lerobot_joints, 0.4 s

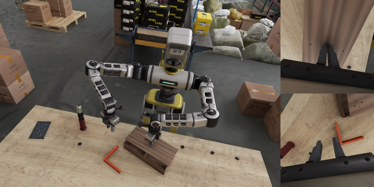R joints 116 65 -121 113 -83 79 -106, 399 -298 172, 0 1 -100, 49 87 1, 30. L joints 90 8 -99 91 -90 81 -30, 402 -34 121, -1 0 -100, -93 38 1, 7. Torso joints 387. Base. Camera 1078 -28 1077, -75 -12 -65, -21 97 7
{"right_j1.pos": 115.6, "right_j2.pos": 64.8, "right_j3.pos": -121.0, "right_j4.pos": 112.7, "right_j5.pos": -83.0, "right_j6.pos": 78.8, "right_j7.pos": -106.3, "right_grip.pos": 28, "left_j1.pos": 89.9, "left_j2.pos": 8.1, "left_j3.pos": -99.4, "left_j4.pos": 90.7, "left_j5.pos": -90.0, "left_j6.pos": 80.7, "left_j7.pos": -29.6, "left_grip.pos": 6, "t1.pos": 387.0, "forward.pos": 0.0, "left.pos": 0.0, "turn_left.pos": 0.0}

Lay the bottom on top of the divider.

{"right_j1.pos": 115.3, "right_j2.pos": 64.7, "right_j3.pos": -121.1, "right_j4.pos": 112.7, "right_j5.pos": -83.2, "right_j6.pos": 78.5, "right_j7.pos": -106.2, "right_grip.pos": 28, "left_j1.pos": 87.7, "left_j2.pos": 6.8, "left_j3.pos": -102.1, "left_j4.pos": 89.6, "left_j5.pos": -92.5, "left_j6.pos": 77.5, "left_j7.pos": -29.4, "left_grip.pos": 0, "t1.pos": 389.3, "forward.pos": -0.1, "left.pos": 0.0, "turn_left.pos": 0.0}
